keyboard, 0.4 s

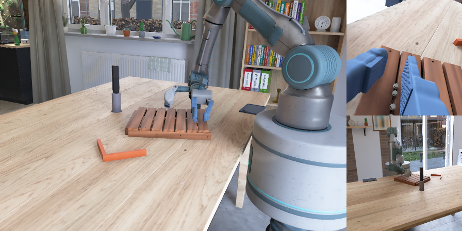R 98 341 1014, -6 38 -92, -100 0 7, 22. Base. Camera 405, 1 32 95, 100 -3 0

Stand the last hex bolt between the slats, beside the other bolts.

> d5 r13 w5 i1 e2 l1
